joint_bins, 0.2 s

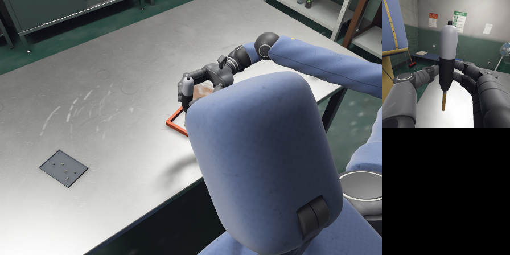R joints 61 64 -66 105 -39 64 135, 651 -192 263, -30 95 -7, 95 31 9, 26, tips 0 -25 176, 15 24 177, -15 24 177. Torso joints 616. Base. Camera -23 142 997, 58 -30 -76, -46 -89 0

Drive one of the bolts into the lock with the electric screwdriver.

131 121 122 133 127 113 107 20 128 128 128 128 128 128 128 128 128 128 128 128 128
